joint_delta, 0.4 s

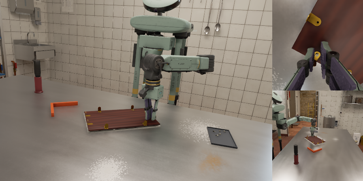R joints -71 99 85 110 80 95 -20, 666 136 35, -4 5 -100, -33 -94 -3, 12. Torso joints 544. Base. Camera 1493 331 403, -91 -30 -29, -34 94 8

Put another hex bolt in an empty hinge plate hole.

R497516479492478516511501 B500500500
